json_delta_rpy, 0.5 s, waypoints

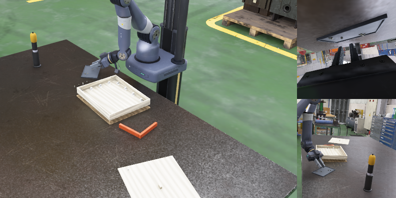R 373 -138 43, 44 -74 -50, 84 54 -6, 20. Base. Camera 1512 1478 1062, -60 -60 -54, -73 68 5

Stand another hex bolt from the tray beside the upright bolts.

{"arm": {"position": {"x": -13.8, "y": 0.7, "z": -8.4}, "rotation": {"roll": 3.8, "pitch": -1.5, "yaw": 6.9}}, "base": {"forward": 0.0, "left": 0.2, "turn_left": 0.0}}
